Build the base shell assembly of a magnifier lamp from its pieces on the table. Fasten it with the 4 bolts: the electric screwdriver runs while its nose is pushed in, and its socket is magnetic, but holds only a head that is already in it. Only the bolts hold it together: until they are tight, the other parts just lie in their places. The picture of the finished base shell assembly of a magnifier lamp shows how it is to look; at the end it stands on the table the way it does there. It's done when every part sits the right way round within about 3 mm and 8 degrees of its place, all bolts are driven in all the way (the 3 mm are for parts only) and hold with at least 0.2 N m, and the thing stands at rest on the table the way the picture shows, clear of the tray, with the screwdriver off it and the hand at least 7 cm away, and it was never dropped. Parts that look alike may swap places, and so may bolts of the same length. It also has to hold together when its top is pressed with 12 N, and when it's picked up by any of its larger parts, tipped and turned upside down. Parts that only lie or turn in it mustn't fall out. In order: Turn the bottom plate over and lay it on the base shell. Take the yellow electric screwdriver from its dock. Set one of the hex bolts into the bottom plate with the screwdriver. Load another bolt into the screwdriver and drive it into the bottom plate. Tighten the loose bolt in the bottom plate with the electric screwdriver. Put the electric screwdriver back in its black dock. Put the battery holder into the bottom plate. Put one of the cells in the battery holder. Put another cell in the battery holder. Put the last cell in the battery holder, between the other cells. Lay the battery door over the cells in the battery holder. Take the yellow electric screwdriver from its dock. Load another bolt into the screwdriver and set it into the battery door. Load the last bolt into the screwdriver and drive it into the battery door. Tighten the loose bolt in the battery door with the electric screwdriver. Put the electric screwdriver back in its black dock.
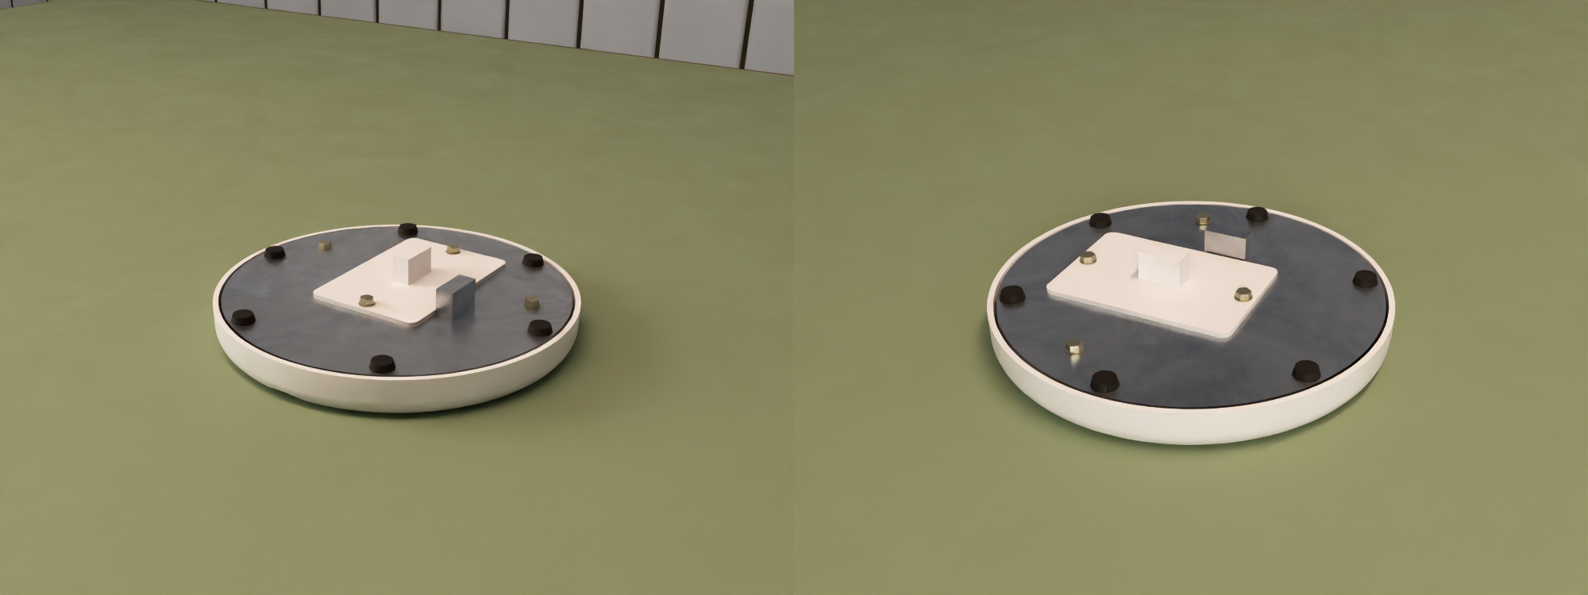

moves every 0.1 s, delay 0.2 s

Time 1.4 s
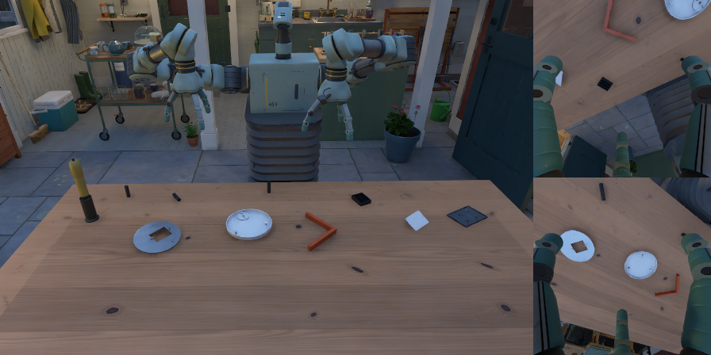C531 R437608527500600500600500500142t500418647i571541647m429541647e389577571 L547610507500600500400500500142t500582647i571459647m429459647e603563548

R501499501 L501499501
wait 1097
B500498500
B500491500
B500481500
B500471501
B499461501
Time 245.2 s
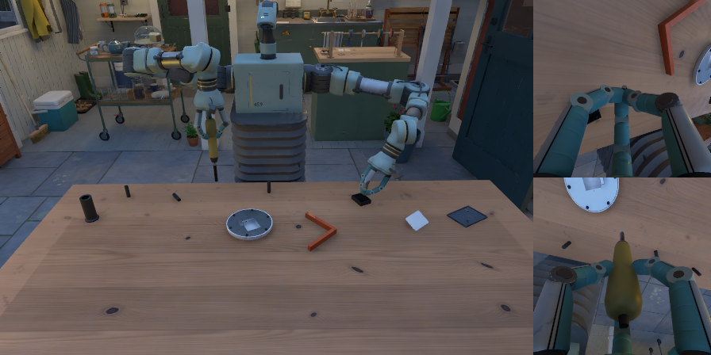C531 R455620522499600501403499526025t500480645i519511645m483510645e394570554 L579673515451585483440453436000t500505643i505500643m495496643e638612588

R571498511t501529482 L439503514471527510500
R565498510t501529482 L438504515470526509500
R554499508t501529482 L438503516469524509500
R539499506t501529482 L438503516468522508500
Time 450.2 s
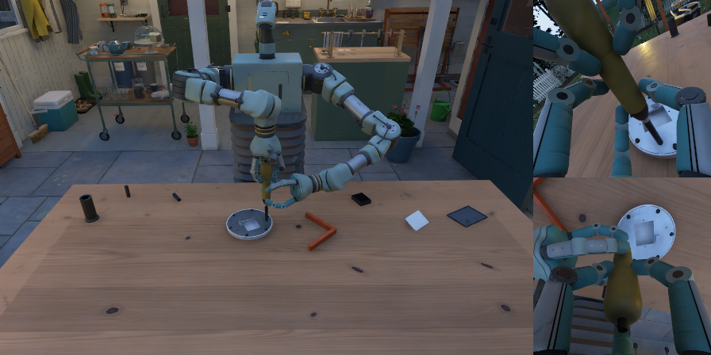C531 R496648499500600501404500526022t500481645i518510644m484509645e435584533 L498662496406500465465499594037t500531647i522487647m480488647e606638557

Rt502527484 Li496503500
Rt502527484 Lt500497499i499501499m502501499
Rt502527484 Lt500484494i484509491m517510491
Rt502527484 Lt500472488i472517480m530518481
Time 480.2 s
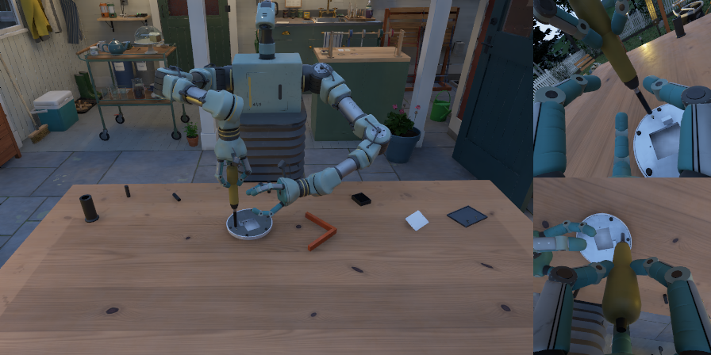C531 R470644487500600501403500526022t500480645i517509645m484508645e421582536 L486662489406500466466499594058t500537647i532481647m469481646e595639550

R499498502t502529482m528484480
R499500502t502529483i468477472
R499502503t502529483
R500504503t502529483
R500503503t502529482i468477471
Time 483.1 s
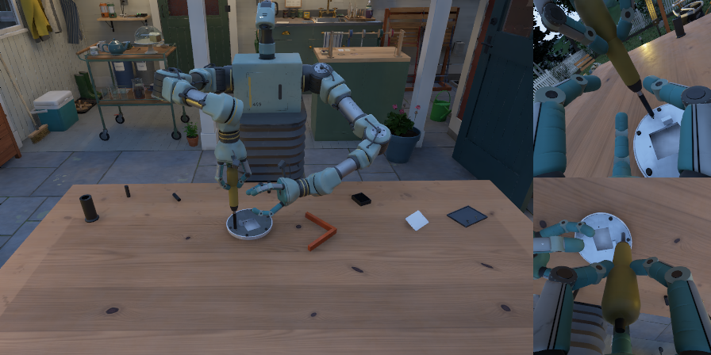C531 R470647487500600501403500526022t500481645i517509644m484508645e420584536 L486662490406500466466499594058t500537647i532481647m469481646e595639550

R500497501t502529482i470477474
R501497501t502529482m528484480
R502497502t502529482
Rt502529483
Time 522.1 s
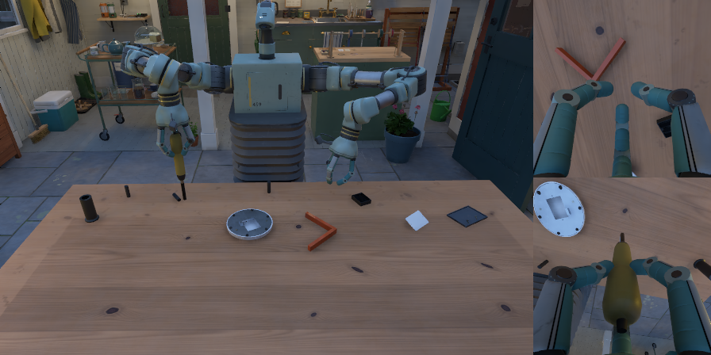C531 R426622496501600500403501526022t500480645i517509645m484508645e390569557 L556660515472594480465509593026t500521646i518490647m482490646e627593571

R426499515t501529482 L521500507
R426499514t501529482 L510499504
R427498513t501529482
R429497513t501529482
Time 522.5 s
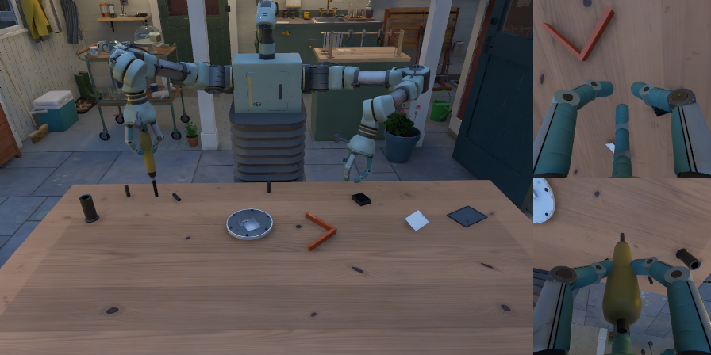C531 R402623501501600501403501526022t500480645i517509645m484508645e378571568 L569661519472594480465509593026t500521646i518490647m482490646e633595582

R430496514t501529482
R431497515t501529482
R433497516t501529482
R439498515t501529482e495508503
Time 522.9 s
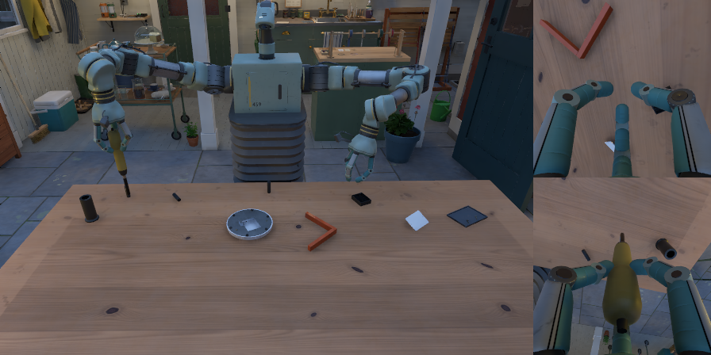C531 R377623505501600501403501526022t500480645i517509645m484508645e372573575 L570661519472594480465509593026t500521646i518490647m482490646e634595582

R449497512t501529482
R464497510t501529482 L501499501
R477497507t501529482
Rt501529482
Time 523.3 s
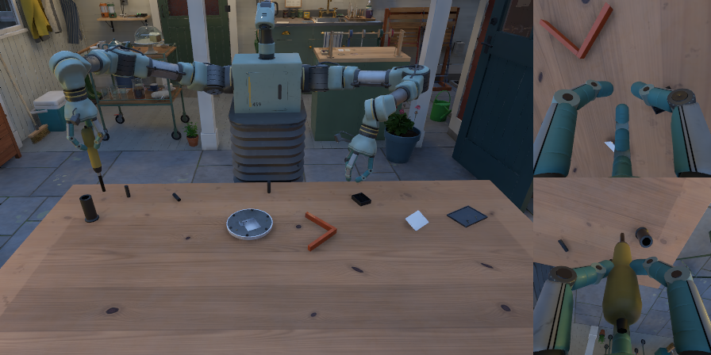C531 R356623510501600500403501526022t500480645i517509645m484508645e369575578 L570661519472594480465509593026t500521646i518490647m482490646e634595582

Rt501529482
Rt501529482
R501497501t501529482i468478472
Rt501529482m528483480
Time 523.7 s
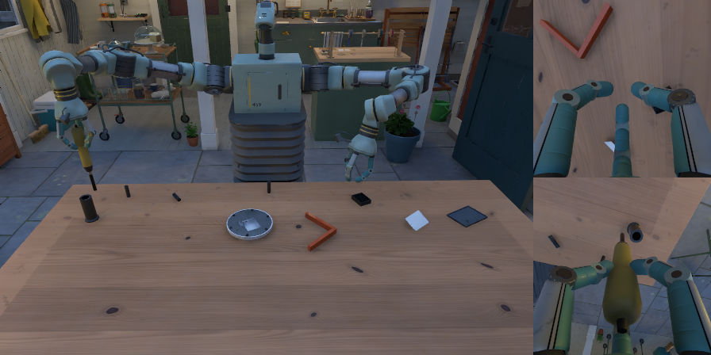C531 R350623511500600501403500526022t500480645i517509645m484508645e369575578 L570661519472594480465509593026t500521646i518490647m482490646e634595582

Rt501529482
Rt501529482
Rt501529482m528484480
Rt501529482 B500495500
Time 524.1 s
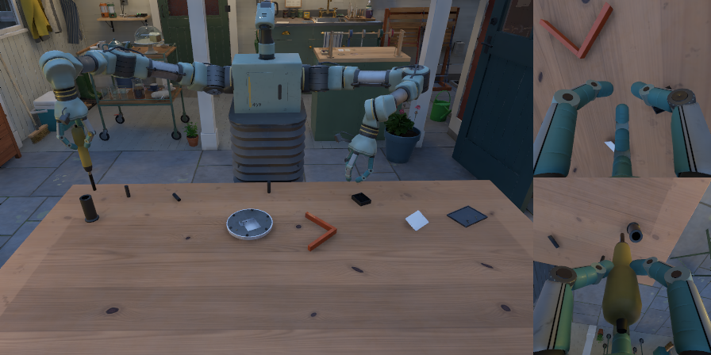C531 R350623511500600501403500526022t500480645i517509645m484508645e369575578 L570661519472594480465509593026t500521646i518490647m482490646e634595582

Rt501529482 B501485500
Rt501529482 B502474500
Rt501529482 B502472499
Rt501529482 B501482499
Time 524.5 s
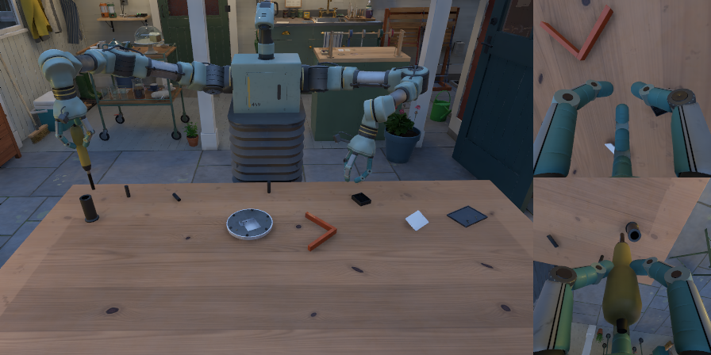C531 R349622511500600501403500526022t500480645i517509645m484508645e367575578 L569661519472594480465509593026t500521646i518490647m482490646e632595582

Rt501529482
R509492503500499500500t501529482i469477472
Rt501529482
Rt501529482
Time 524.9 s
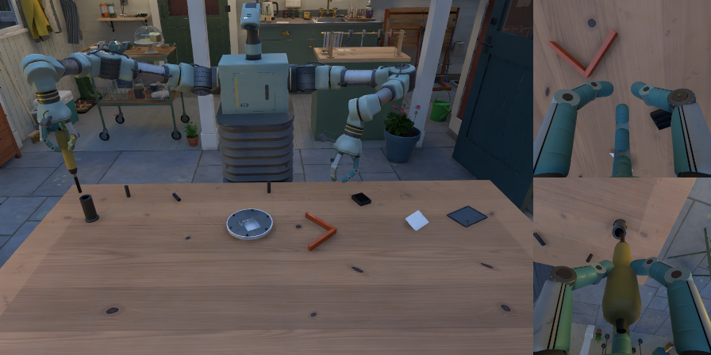C531 R337624510501600501404501527022t500480645i517509645m484508645e359575578 L558660518473594480465509593026t500521646i518490647m482490646e624595581

Rt501529482
Rt501529482
Rt501529482
Rt501529482
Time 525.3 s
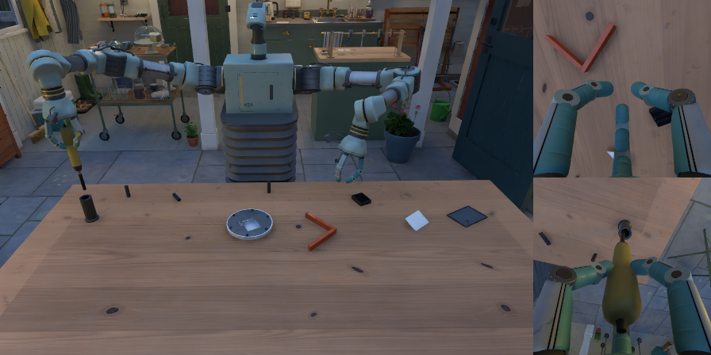C531 R341622511501600501403501526022t500480645i517509645m484508645e360575577 L561661519472594480465509593026t500521646i518490647m482490646e624595582

R503496502t501529482
Rt501529482
Rt501529482
Rt501529482
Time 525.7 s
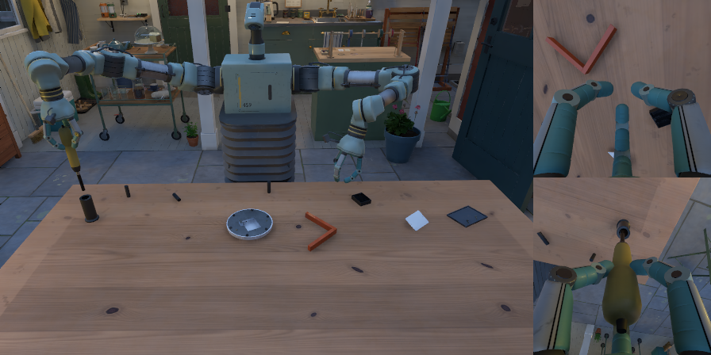C531 R340622511501600501403501526022t500480645i517509645m484508645e359575577 L560661519472594480465509593026t500521646i518490647m482490646e624595582

Rt501529482
Rt501529482
Rt501529482m529485480
Rt501529482
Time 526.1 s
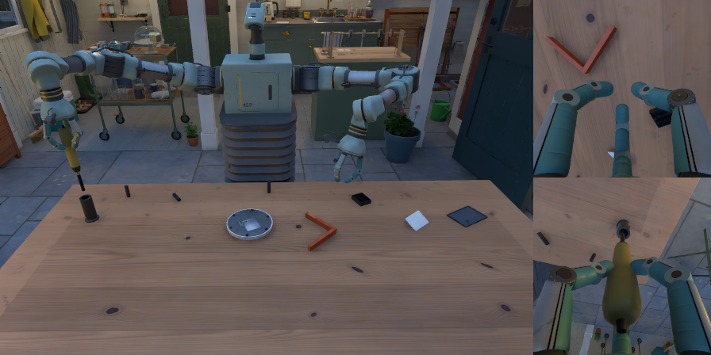C531 R340623511501600501403501526022t500480645i517509645m484508645e360575577 L560661518472594480465509593026t500521646i518490647m482490646e624595582

Rt501529482
Rt501529482i469478473m528484480
Rt501529482
Rt501529482
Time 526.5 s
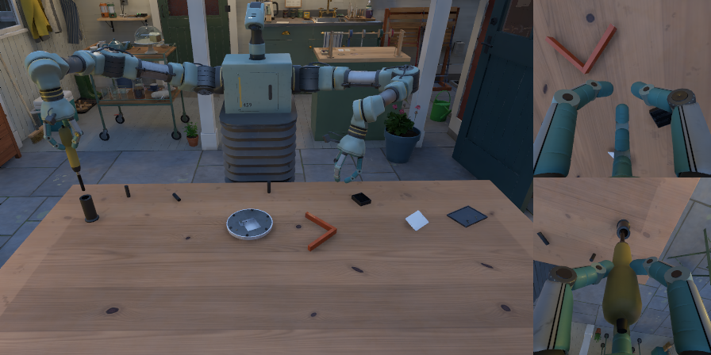C531 R340623511501600501403501526022t500480645i517509645m484508645e360575577 L560661519472594480465509593026t500521646i518490647m482490646e624595582

Rt501529482i469477473
Rt501529482
Rt501529482
Rt501529482
Rt501529482
Rt501529482
Rt501529482
Rt501529482
Rt501529482
Rt501529482
Rt501529482
Rt501529482
R501498502t501529482
R501500502t501529482
R501504502t501529482i469478473
R500508502t501529482
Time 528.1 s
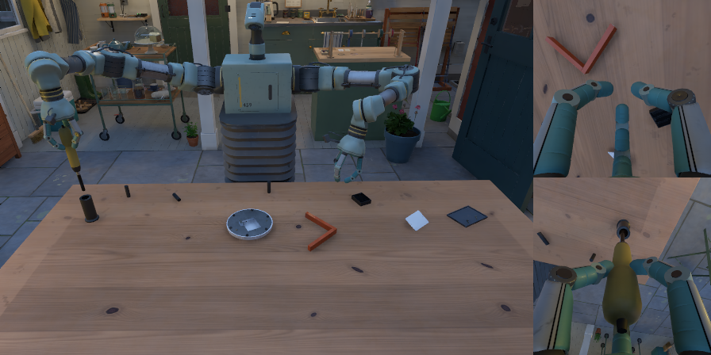C531 R340623511501600501403501526022t500480645i517509645m484508645e360575577 L560661518472594480465509593026t500521646i518490647m482490646e624595582

R499512503500501501500t501529482
R499513503t501529482
R499515502t501529482
R500516502t501529482
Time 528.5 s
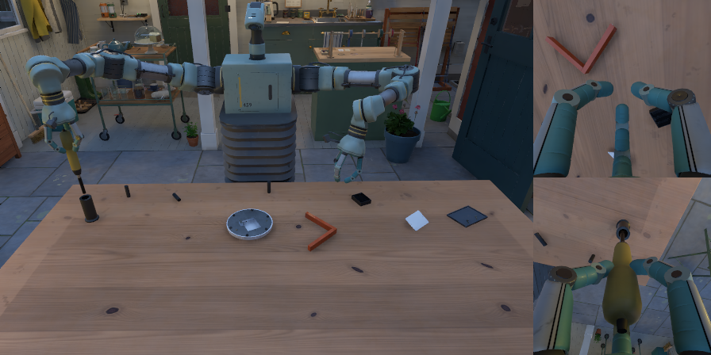C531 R340626511501600501403501526022t500480645i517509645m484508645e359577578 L560661518472594480465509593026t500521646i518490647m482490646e624595582

R500518502t501529482
R501520502t501529482
R501524502499500500500t501529482
R501529502t501529482
